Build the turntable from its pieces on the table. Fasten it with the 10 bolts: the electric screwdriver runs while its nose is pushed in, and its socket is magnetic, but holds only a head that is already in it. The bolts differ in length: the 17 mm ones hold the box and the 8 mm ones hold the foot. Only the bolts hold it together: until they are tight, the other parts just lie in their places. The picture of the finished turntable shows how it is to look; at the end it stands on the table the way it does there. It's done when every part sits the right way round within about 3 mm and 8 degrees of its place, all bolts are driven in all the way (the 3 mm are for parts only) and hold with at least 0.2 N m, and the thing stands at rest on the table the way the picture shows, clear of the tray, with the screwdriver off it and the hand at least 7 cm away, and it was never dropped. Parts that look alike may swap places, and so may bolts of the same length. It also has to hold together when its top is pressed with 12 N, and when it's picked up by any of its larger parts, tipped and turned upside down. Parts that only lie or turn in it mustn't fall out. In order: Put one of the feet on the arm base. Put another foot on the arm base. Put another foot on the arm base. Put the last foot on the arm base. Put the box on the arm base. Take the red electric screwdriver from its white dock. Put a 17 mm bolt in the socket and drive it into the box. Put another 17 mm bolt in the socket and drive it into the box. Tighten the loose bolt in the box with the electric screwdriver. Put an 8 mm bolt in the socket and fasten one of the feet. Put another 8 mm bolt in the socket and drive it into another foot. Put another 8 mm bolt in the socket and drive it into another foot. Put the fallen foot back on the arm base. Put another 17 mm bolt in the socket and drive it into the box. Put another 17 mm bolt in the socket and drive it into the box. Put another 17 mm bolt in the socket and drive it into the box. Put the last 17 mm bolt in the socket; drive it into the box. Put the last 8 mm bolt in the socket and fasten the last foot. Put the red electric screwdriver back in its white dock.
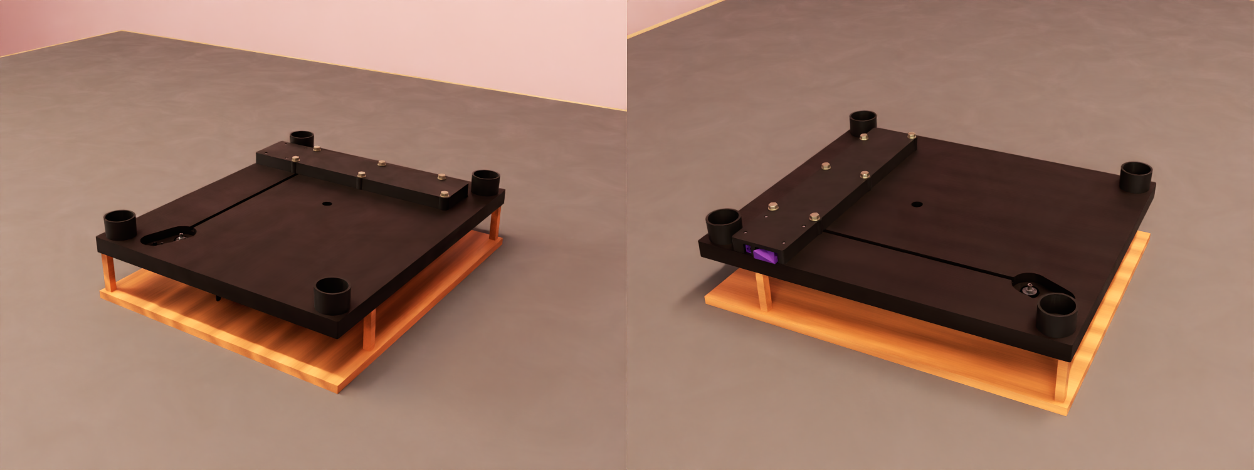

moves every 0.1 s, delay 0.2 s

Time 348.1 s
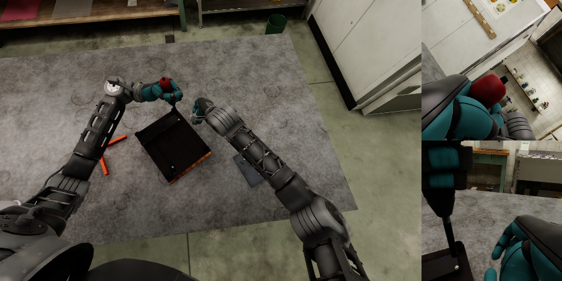C569 R482655338451587500501501600007t518532607i518563607m507543574r490540566e565618244 L475615328571496430430505429000t535439604i519464571m505465570r491468564e393633262

R524506486502484494500 L503467478504508485500
R522507487502483494500 L502470482503507487500
R522507487502483494500 L503476488503506490500
R523505488502483495500i500499501e520490495 L503485493502504494500
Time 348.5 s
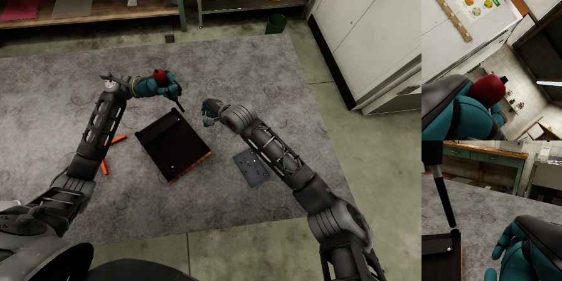C569 R493655333458591493482499598007t518532607i518563607m507543574r490540566e575615242 L476600320562488423426522437000t535439604i519464571m505465570r491468564e398636261

R523504488503483495500
R523502487503483495500i500499500
R522501486503483495500t500501500
R523499487504483495500 Lr499490492
